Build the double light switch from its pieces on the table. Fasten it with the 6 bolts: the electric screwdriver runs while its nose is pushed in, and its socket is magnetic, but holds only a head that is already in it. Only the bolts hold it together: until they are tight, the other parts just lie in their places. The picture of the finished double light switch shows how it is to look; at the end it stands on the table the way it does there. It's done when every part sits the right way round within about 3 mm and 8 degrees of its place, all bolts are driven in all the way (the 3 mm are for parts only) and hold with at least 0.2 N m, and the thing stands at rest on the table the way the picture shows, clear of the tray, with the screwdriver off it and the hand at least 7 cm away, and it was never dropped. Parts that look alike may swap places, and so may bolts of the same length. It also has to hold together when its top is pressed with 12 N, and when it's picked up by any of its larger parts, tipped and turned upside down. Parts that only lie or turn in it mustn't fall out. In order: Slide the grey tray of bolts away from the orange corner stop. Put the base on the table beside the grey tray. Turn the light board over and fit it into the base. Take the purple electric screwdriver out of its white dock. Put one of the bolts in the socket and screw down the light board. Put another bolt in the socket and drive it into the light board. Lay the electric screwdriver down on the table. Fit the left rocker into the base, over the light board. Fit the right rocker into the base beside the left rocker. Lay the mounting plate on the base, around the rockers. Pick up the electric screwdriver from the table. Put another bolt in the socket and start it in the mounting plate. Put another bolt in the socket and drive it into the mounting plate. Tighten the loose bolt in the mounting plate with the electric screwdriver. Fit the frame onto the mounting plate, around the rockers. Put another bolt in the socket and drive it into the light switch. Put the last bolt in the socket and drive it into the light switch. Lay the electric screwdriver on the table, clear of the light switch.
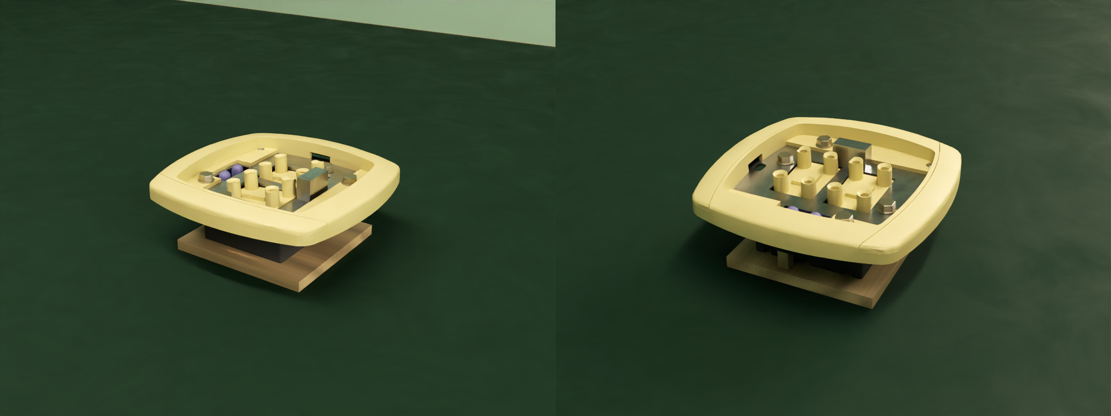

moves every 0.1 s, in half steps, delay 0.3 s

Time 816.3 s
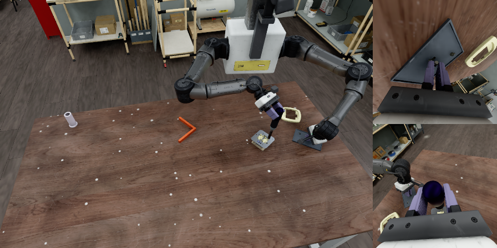C548 R603699441559542432425499434037e495694477 L664758454498584554482447583009e704687489

L502510501501500498505
hold
hold
hold
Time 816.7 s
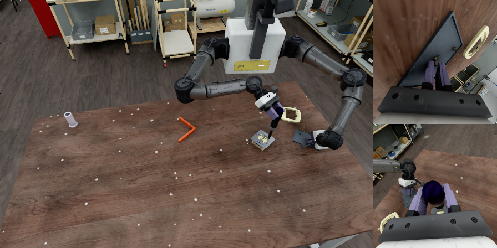C548 R603699441560542432425499434037e495694477 L665760453496578562487438577009e702690488

hold
hold
hold
hold
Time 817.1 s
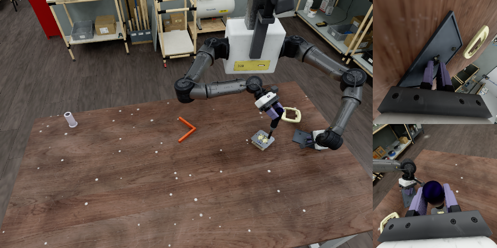C548 R603699441560542432425499434037e495694477 L665760454496578563487437577012e702690488

hold
hold
hold
hold
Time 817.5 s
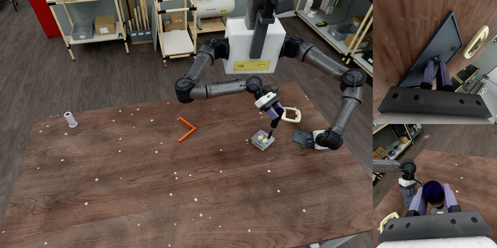C548 R603699441560542432425499434037e495694477 L665760454496578563487437577012e702690488

hold
L502506499
L502498499
L502490499493498496503
L502476499481496488497
L502466499466494480500
L500462500457490475500e528436525
L499470504452488471500
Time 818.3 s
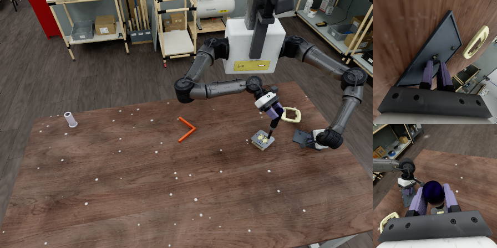C548 R603699441560542432425499434037e495694477 L665757454498582558484443580015e704687489

L499486502450490471500
R500500500 L499502502454490472500
L499514502464492479500
L498514499477496487500e503504503
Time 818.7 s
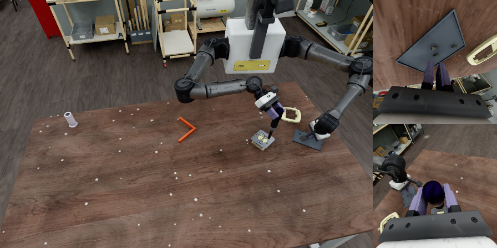C548 R603699441560542432425499434037e495694477 L665752454514595526469479593010e709675495

L498508499489498495500
L500502500
L501500498500500500500
hold
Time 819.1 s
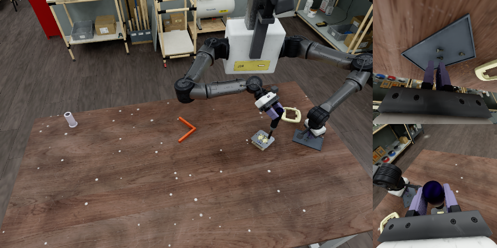C548 R603699441559543432425499434037e495694477 L664755455524597509464500593010e710674496

L500500500
hold
hold
hold
hold
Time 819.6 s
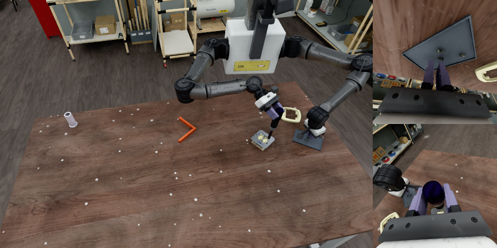C548 R603699441560542432425499434037e495694477 L665755455524597509464500593010e710674496

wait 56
L497496497498498501540
L488490492497492503540
L480480484496486507540
L471470477492480512540
L464466473492476514540
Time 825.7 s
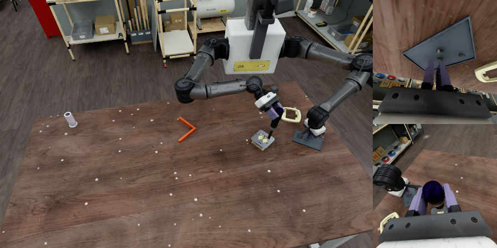C548 R603699441560542432425499434037e495694477 L663754454522597508461501592010e710674495

L464464473492476514540
L464464473491478516540
L466466473489476516540
L469470476492478512540
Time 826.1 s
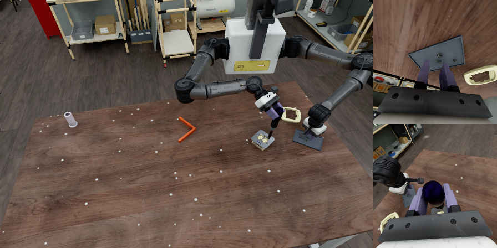C548 R603699441560542432425499434037e495694477 L656747449512599505447502585034e708672495

L475476480493484510540
L483484487496490507533
hold
hold
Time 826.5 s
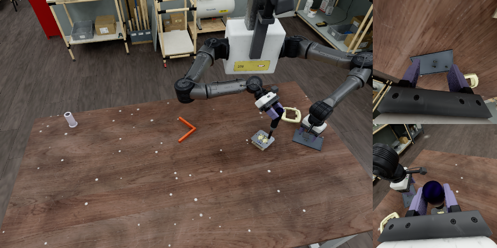C548 R603699441560542432425499434037e495694477 L649740444501600500434501575070e707671494

hold
hold
hold
hold
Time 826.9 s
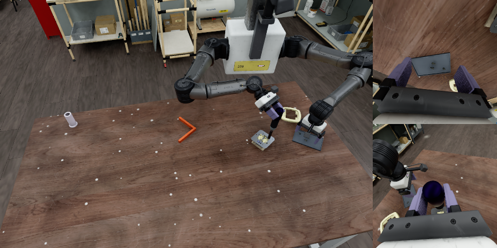C548 R603699441560542432425499434037e495694477 L648739443500600500433500574094e707671494

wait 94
L500500500500500500460
L502502501501506498460
L506504502499512498460
L510508507499524496500
L516514511500538494500e505498504
L519518514500548492460
L521518514499554489460
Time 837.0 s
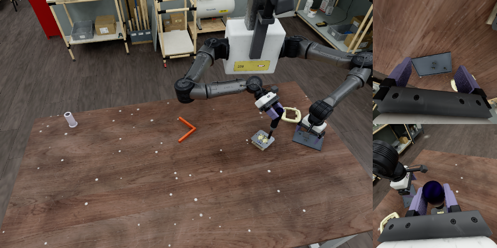C548 R603699441560542432425499434037e495694477 L649740444501600499438502579090e708671494

L523520515500556487460
L520518516499556489460
L521518514499556489460
L523516515499558489500e511498512
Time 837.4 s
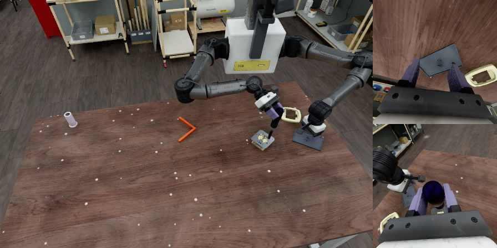C548 R603699441560542432425499434037e495694477 L654744447508600497472505596054e710672496

L521512514501558488500
L521510514501556490500
L521512514499556489500
L521518514499556489500
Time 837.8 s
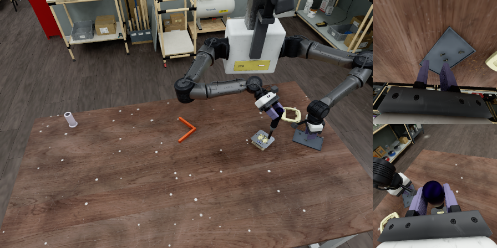C548 R603699441560542432425499434037e495694477 L659748450514599492515506599018e712672498

L519522514501552490500
L516524511500544492500
L510520507500532494500e514518510
L507514504499520496500
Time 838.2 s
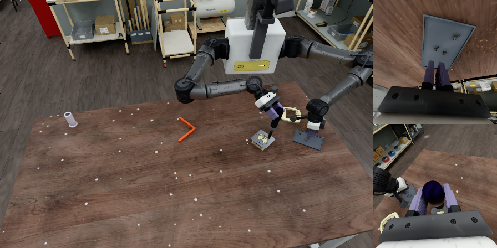C548 R603699441560542432425499434037e495694477 L664751452517597485555503583009e716673502

L503506503
L500502500500502500500
L500500500
hold
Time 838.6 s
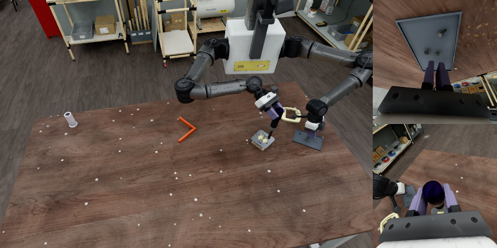C548 R603699441560542432425499434037e495694477 L666755454518597481572501570009e718676503

hold
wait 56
L501506496
L504514495
L506520495500502500500
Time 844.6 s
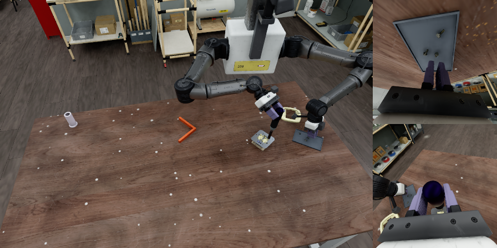C548 R603699441560542432425499434037e495694477 L666755454517597481572501569009e718676503

L506524495
L504522495
L504518495
L503512497
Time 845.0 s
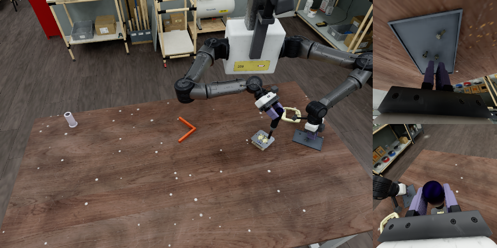C548 R603699441560542432425499434037e495694477 L667759453517597481573501569009e718678503

L501508498
L501504498
hold
hold
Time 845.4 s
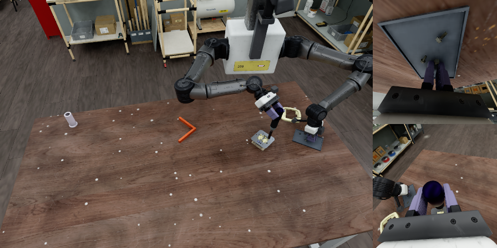C548 R603699441560542432425499434037e495694477 L668762452517597481573501569009e718680502

L501504498500500500491
hold
hold
hold
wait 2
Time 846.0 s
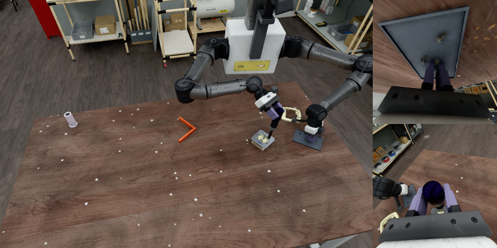C548 R603699441560542432425499434037e495694477 L668762452517597481573500569008e718680502

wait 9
R500498500
R509498505 L500500500
R520500510 L498492499
R537500517 L494478498501500502500
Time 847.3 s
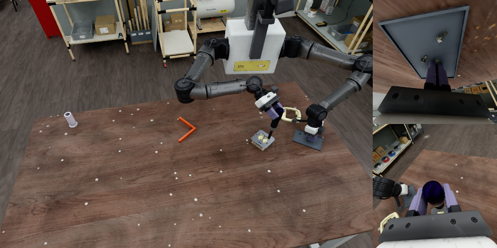C548 R603699441560542432425499434037e495694477 L668762452517597481573500569003e718680502

R550502521 L490462497507500506500
R558500523 L479456492518500516500
R557500525 L464458487528500525500
R548500522 L448466485536502533500
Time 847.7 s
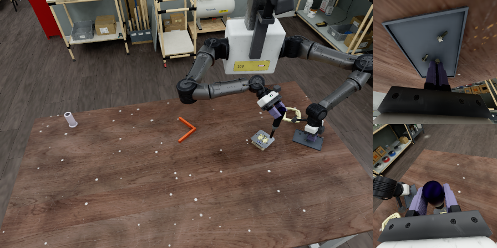C548 R609699444560542432425499434037e502694474 L667758452516597482573501569003e718678503

R535500516 L438476484545502540500
R518500509 L432486482548500543500
L432490482547500545500
L432494482547500545500
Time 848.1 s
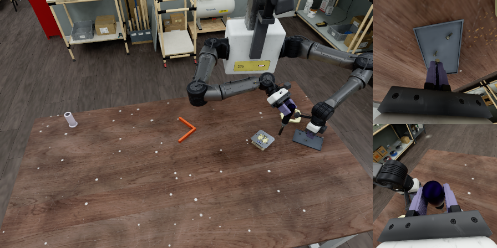C548 R621700449559542432425499434037e513694471 L657750449492599510573499568003e714678499

L434498485547500545500
R500498500 L436510485546502543500
L437522486544502542500
L440526493537500536500
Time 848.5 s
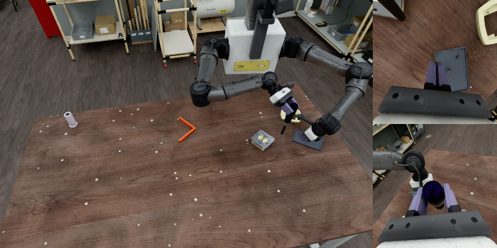C548 R622700449559542432425499434037e514694471 L644749446464584540573499568003e704690489

L448526501528500525500
L459518511516500515500e469528491
L470508518508500507500
L482502518
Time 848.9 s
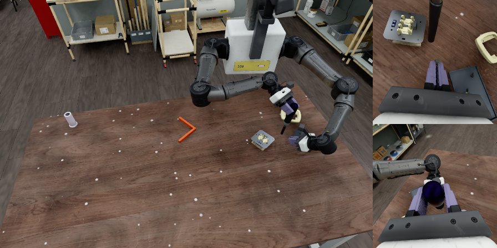C548 R622700449559542432425499434037e514694471 L630753444444555562574500567003e690704483

L490502512
L494500505
hold
hold
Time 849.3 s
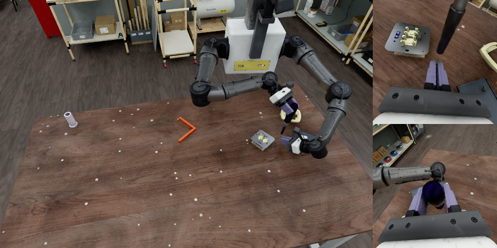C548 R622700449560542432425499434037e514694471 L624755447442549565575499567003e690706483

hold
hold
hold
hold
hold
